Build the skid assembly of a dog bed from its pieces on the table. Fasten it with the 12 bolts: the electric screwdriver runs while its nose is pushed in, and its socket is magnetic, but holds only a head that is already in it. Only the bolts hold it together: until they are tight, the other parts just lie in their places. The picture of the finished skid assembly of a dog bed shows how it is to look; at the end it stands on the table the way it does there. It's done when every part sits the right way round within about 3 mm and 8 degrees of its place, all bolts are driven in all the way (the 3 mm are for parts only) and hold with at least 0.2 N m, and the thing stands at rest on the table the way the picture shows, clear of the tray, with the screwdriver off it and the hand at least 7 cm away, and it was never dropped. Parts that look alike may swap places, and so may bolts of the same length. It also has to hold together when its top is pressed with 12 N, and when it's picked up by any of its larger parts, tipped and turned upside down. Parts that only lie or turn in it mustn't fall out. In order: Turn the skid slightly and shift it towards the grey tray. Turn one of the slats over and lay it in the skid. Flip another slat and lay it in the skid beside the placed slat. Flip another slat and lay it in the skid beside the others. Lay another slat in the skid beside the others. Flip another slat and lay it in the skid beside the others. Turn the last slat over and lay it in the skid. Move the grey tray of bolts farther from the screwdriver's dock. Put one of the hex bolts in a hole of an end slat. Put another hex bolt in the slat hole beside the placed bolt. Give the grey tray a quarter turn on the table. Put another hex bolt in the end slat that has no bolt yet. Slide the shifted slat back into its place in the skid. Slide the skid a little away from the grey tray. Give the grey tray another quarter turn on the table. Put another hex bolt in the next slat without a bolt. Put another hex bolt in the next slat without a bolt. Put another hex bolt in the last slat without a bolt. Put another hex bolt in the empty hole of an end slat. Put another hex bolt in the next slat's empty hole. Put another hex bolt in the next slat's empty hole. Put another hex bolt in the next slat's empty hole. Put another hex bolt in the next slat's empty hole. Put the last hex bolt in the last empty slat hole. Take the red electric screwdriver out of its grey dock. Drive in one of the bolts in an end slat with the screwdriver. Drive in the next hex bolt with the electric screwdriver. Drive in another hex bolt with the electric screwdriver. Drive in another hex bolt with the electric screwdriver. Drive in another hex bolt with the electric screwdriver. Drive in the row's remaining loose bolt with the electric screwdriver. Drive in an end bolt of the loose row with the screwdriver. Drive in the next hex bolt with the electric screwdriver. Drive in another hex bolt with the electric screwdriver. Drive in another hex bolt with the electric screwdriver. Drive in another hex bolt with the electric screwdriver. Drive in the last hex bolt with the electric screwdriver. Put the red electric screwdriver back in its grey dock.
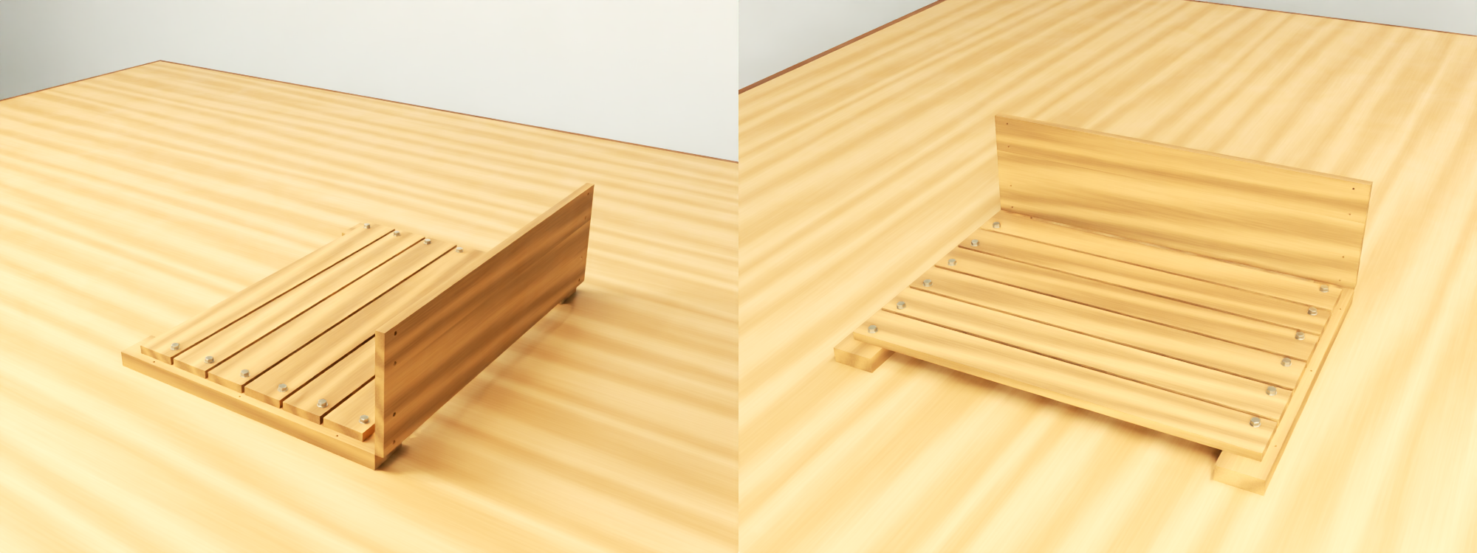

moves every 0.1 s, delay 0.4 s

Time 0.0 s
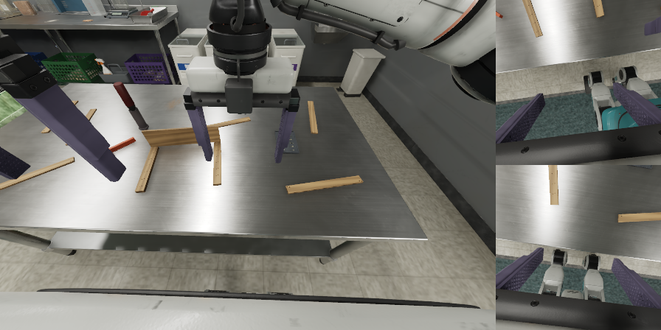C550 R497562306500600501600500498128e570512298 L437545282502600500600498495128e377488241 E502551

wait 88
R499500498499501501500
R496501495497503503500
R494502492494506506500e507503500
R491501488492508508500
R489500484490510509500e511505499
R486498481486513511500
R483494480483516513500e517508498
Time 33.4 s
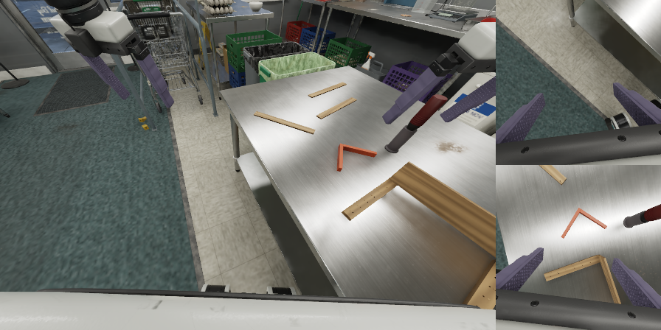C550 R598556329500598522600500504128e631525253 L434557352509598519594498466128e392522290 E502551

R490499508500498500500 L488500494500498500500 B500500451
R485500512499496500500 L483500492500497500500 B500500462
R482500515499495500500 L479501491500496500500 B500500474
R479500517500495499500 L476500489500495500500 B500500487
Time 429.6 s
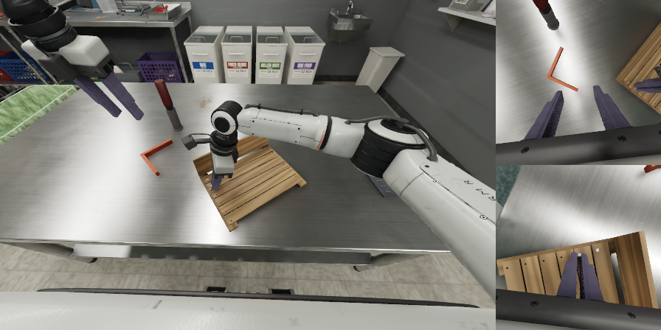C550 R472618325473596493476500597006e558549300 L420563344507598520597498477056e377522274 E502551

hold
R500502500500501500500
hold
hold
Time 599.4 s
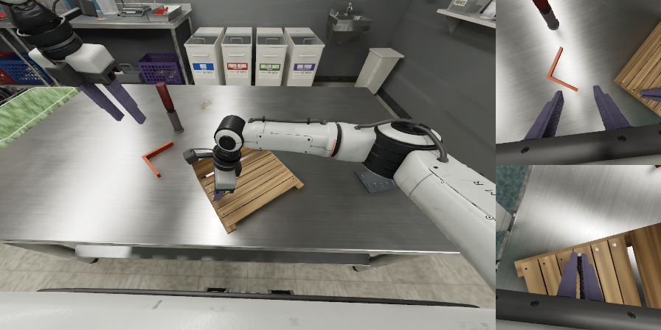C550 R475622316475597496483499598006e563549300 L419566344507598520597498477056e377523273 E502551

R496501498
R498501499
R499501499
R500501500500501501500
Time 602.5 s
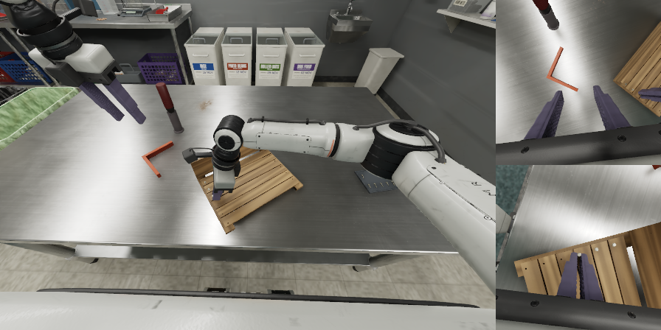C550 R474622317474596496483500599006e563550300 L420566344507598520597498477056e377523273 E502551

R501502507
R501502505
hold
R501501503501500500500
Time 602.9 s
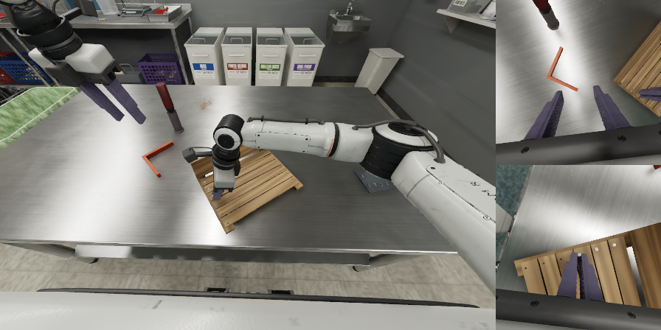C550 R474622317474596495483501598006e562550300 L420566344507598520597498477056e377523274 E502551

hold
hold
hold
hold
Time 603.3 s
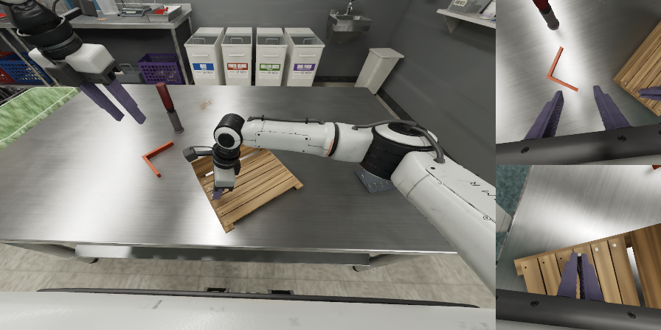C550 R474622318474596495482500598006e563550300 L420566344507598520597498477056e377523273 E502551

hold
hold
hold
hold
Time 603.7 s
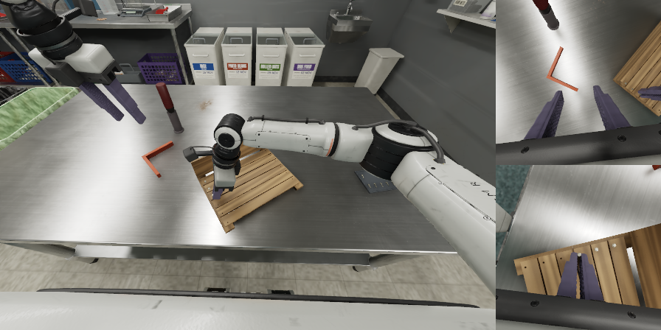C550 R474622318474596495482500598006e563550300 L420566344507598520597498477056e377523273 E502551

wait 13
R501499503
R502496503501501499500
R505491503501501498500
R512488503501501496500
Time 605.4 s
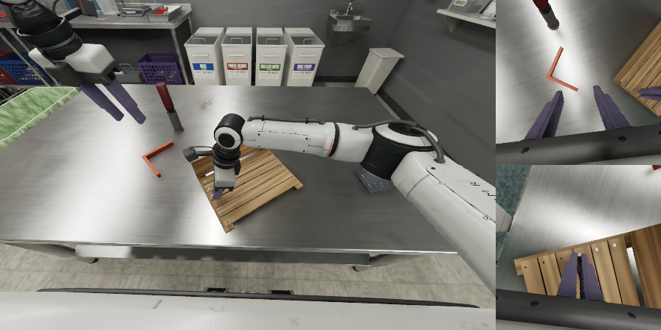C550 R474622318474596495482500598006e563550300 L420566344507598520597498477056e377523273 E502551

R524487506501502492500
R537488509502503488500
R548491511503504483500
R555493511503504481500
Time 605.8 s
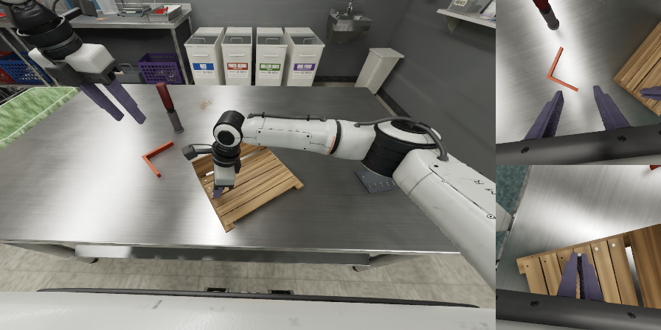C550 R476619318476597496483500599006e563547301 L420566344507598520597498477056e377523273 E502551

R558495512503504482500e513481500
R556497509502504483500
R554498508501504484500
R554499509501504484500
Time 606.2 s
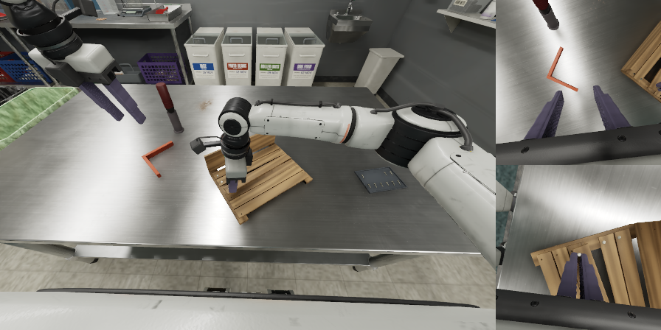C550 R495614321496600500488500599006e568541301 L420566344507598520597498477056e377523273 E502551

R555499510501504484500
R555499509500503485500e512491498
R554499508500503485500
R553500507500504485500
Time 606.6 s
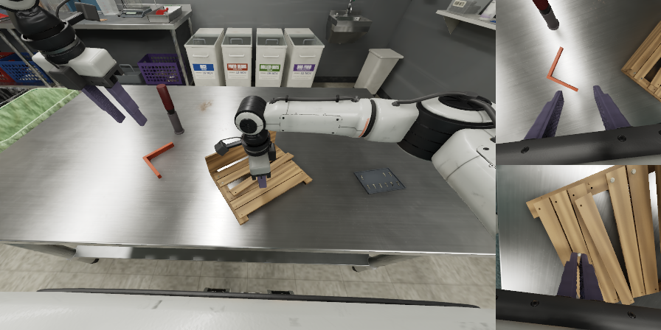C550 R519614325520598502494500600006e574537300 L420568344507598520597498477056e377524273 E502551

R552501507500504485500
R552501508500503486500
R552500507500503486500e509497497
R553500507500503485500 Le501502501
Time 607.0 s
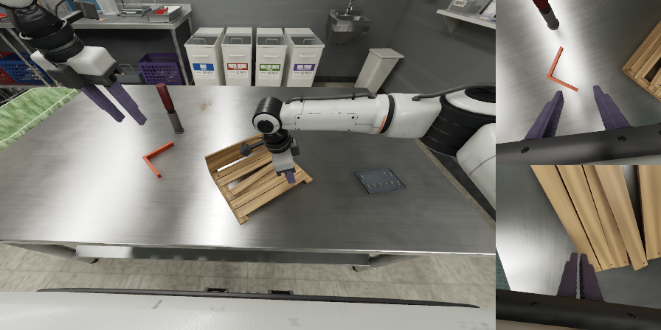C550 R543613329542591500499500600006e580534299 L420567344507598520597498477056e377524273 E502551

R552502507500503485500e507501498
R553502508499503485500
R552500509499504486500
R552503507499504486500
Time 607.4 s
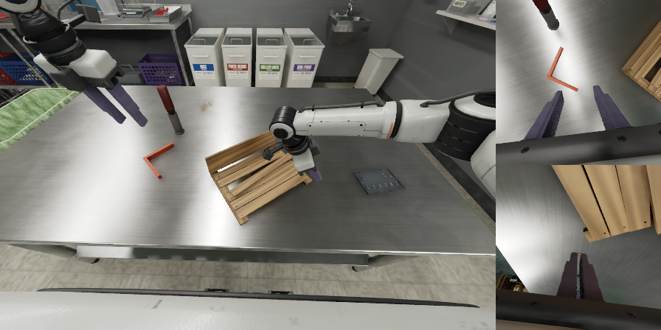C550 R567615332561579497504500600006e585535298 L420569344507598520597498477056e376524273 E502551

R551504506499503485500
R550505506499502486500e499509500
R548507507499502487500
R542510507499502488500
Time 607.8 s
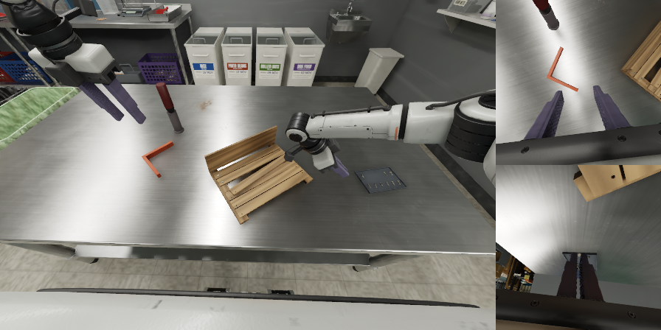C550 R590613335576564492511501599006e587536297 L420566344507598520597498477056e377524274 E502551

R531513505499501491500
R520513504500500495500
R510512502500500498500
R503510501
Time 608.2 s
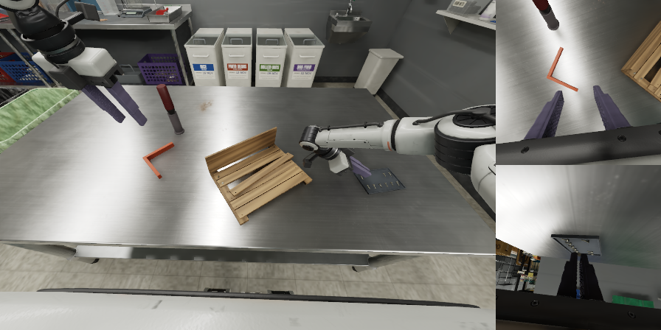C550 R613618338588545486516500599006e586543297 L420568344507598520597498477056e376524273 E502551

R499507500
R499503500
hold
R500501500500500500514
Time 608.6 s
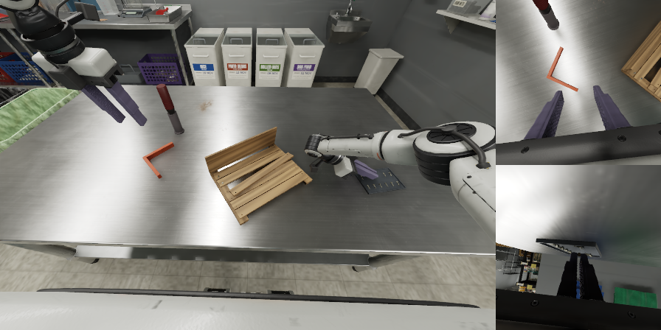C550 R617623339589542485516500599006e584549297 L419568344507598520597498477056e377524273 E502551

R500501500500500500505
hold
hold
hold
hold
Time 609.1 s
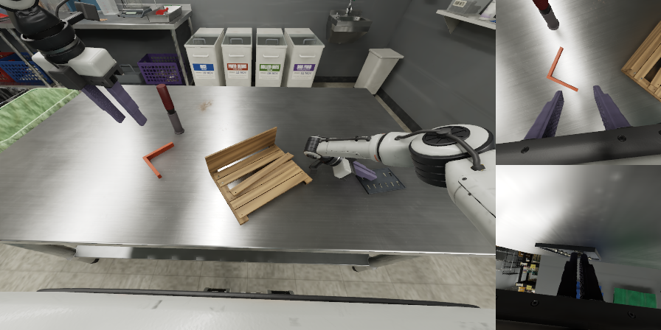C550 R617623339589542486516500599006e583549297 L420568344507598520597498477056e377524273 E502551

R500499500
R499497500
R496494500
R489493501
R481493503
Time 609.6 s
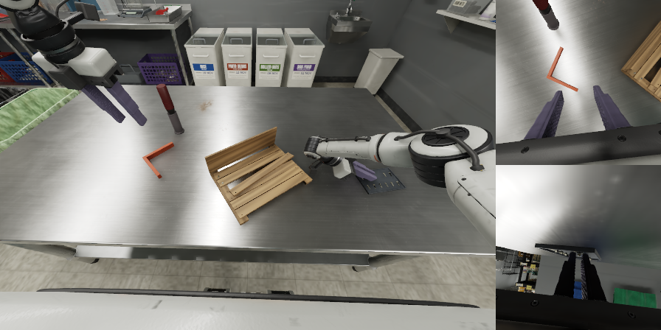C550 R617623339589542486516500599011e583549297 L420568344507598520597498477056e377524273 E502551

R473495505
R472497505
R479499504
R487499503
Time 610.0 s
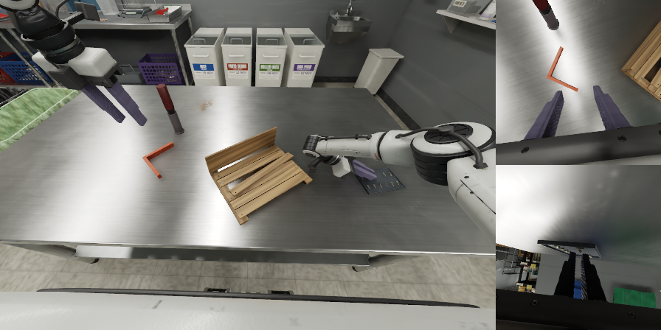C550 R614621339589543486516500599011e581548297 L420568344507598520597498477056e376524273 E502551

R494500501
hold
hold
hold
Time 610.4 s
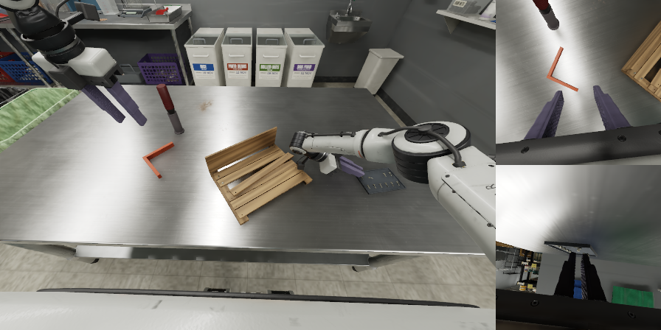C550 R603620341589542486516500599011e575550299 L420568344507598520597498477056e377524273 E502551

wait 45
R503500500500501500500
R508501499500502500500
R516501497500503500500
R523501497500504500500
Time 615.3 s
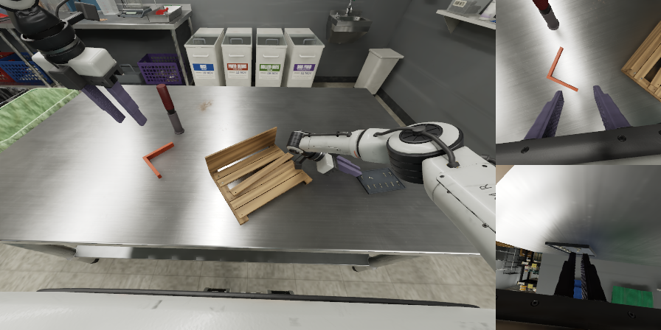C550 R602620341589542486516500599011e574550299 L420568344507598520597498477056e377524273 E502551

R526502497500505500500
R524503497500505500500
R518504497500503500500
R510506498
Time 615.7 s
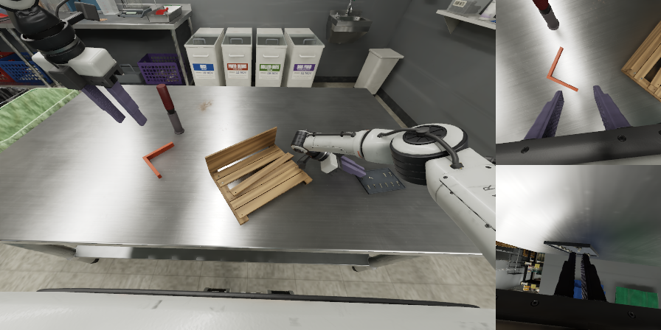C550 R609620340589542482520500598011e577550298 L420568344507598520597498477056e377524273 E502551

R504507500500500500500
R501506500
R499504500
hold
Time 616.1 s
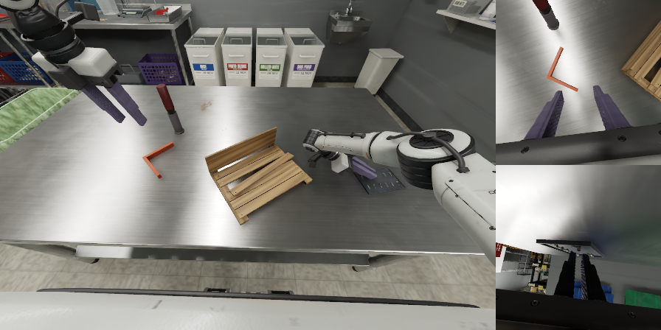C550 R617622339588543477525500597011e580552297 L420568344507598520597498477056e377524273 E502551

hold
R500501500500500500489
hold
hold
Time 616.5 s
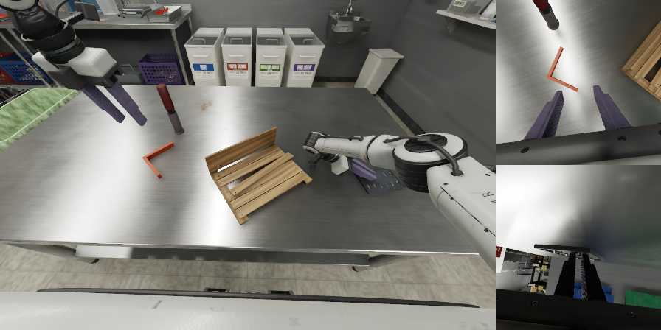C550 R617624339588542477525500597011e579554297 L420568344507598520597498477056e377524273 E502551

hold
hold
hold
hold
hold
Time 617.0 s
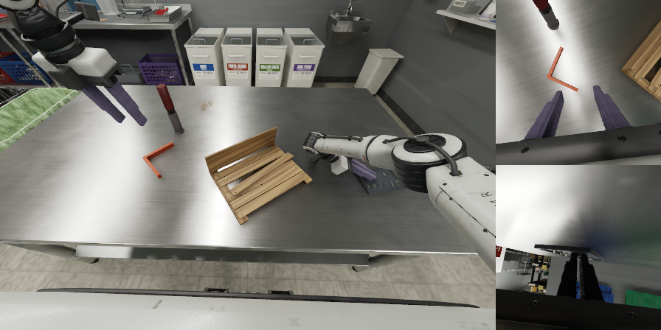C550 R617624339588542477525500597006e579554297 L420568344507598520597498477056e377524273 E502551

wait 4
R500499500
R499495500500500501500
R493489499501499503500
R484485498502498506500
R474484497502497509500e516473500
R464485495502497513500
R456487494502496515500
R452491494503495515500
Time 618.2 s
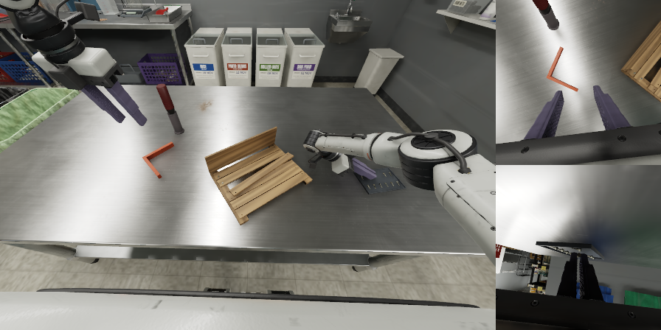C550 R615621339587545479524500597006e583548297 L419568344507598520597498477056e377524273 E502551

R451494493502496515500e504486499
R450495493501496515500
R449496494501495515500e497487502
R449496493501495514500e494484503
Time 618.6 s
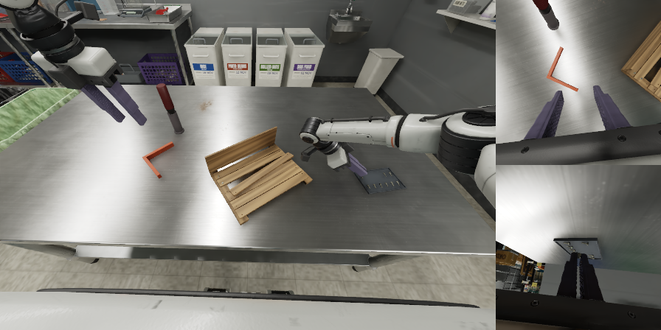C550 R598614337577562487517500599006e590538296 L419568344507598520597498477056e377524273 E502551

R449495493501496514500 Le500501500
R448496493501496515500e494495502
R449498493500495515500
R449496493500495514500
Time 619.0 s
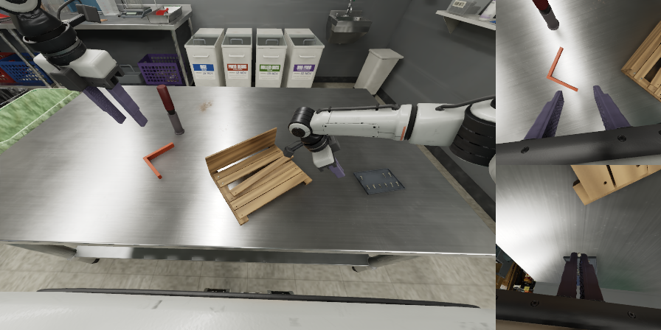C550 R576613334562578495509500600006e588532297 L419568344507598520597498477056e376524273 E502551

R449498492500496514500
R448499491500495514500e490501504
R448498492500495514500
R448499492499495514500
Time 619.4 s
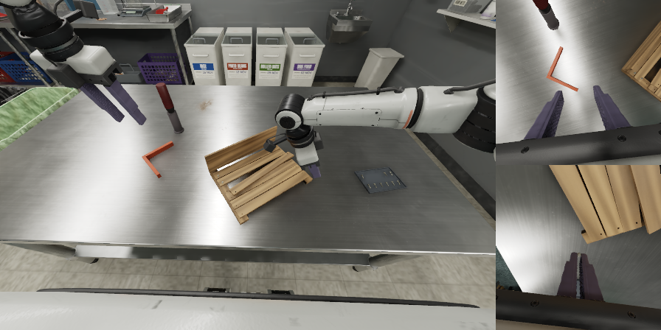C550 R553610331544590500502500600006e585530297 L419567344507598520597498477056e377524273 E502551

R448500492499495514500
R447499492499495515500
R447499491499495515500
R448500491498496514500
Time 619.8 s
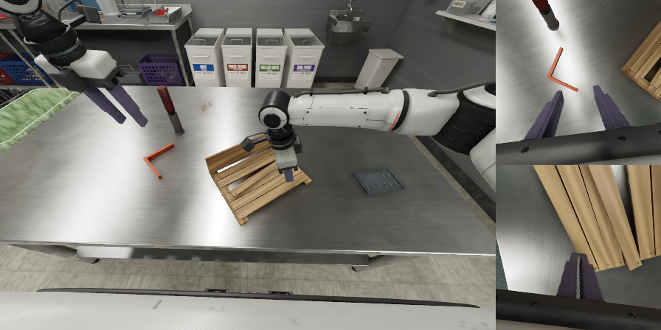C550 R530612327524597502495499600006e580534299 L420570344507598520597498477056e376525273 E502551

R447501492498495514500
R447503491498495515500
R451504491498495514500
R457506493498496512500
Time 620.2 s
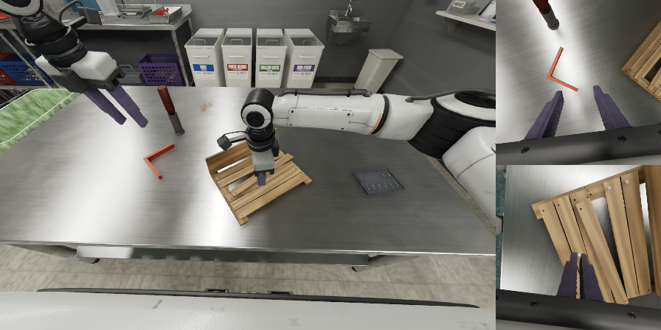C550 R506612324502600501487499599006e573538301 L419569344507598520597498477056e376525273 E502551

R466507495499497509500
R477506496499498506500
R487504498500499504500
hold
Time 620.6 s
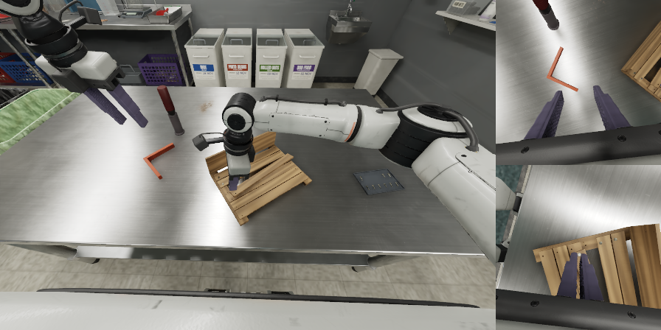C550 R484614320482598496480500598006e565545301 L420569344507598520597498477056e376525273 E502551

R500501500
hold
hold
hold
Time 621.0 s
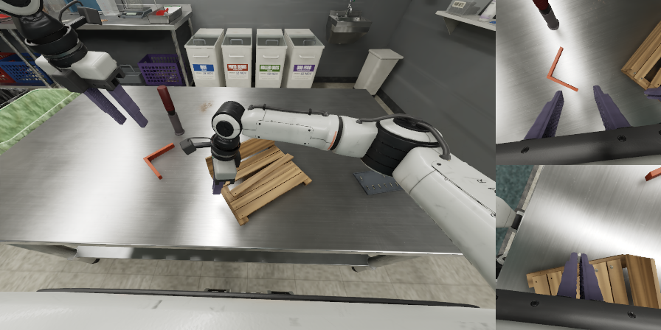C550 R474616318474597495477499597006e563548300 L420569344507598520597498477056e376525273 E502551

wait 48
R501499500
R505496503
R510494506
R516496510
R520499513
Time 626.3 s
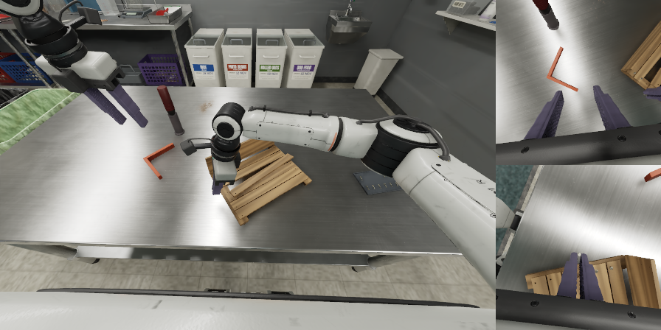C550 R475616318474597495477499597006e563548300 L420569344507598520597498477056e376525273 E502551

R519503512
R513506508
R506505504
R502502501500500499500
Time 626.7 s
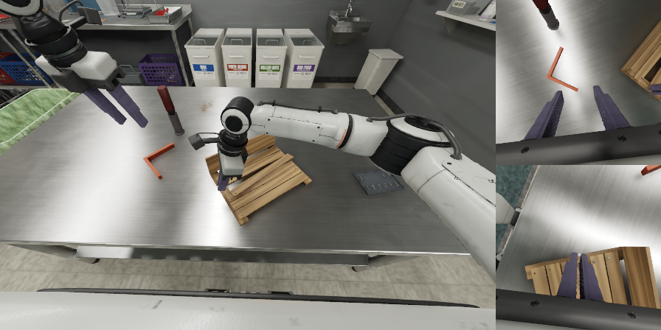C550 R481614323474596495477499597006e568547300 L420569344507598520597498477056e376525273 E502551

hold
hold
hold
hold
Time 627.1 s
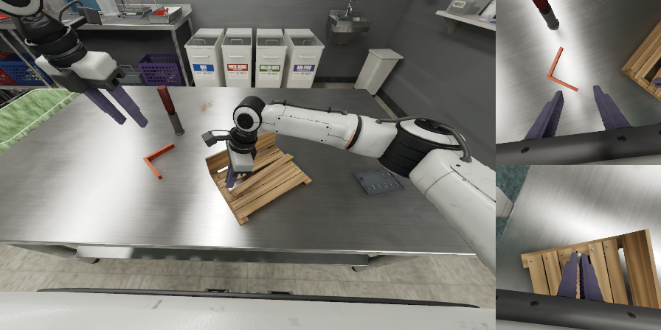C550 R485616325475597495477499597006e570548300 L419569344507598520597498477056e376525273 E502551

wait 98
R502500497
R505500493
R509500487
R512500480
R515500475
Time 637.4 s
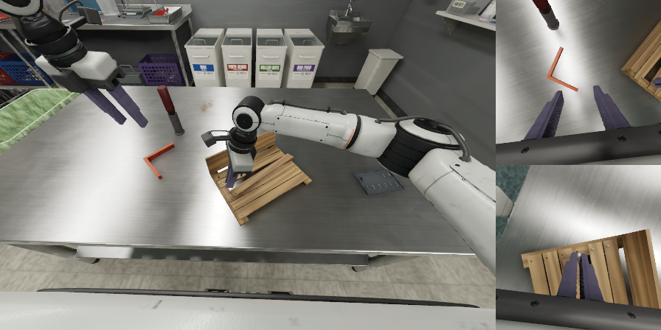C550 R485616324475597495477499597006e571548300 L420569344507598520597498477056e376525273 E502551

R517500472
R518500472e522498494
R517500474
R512500481
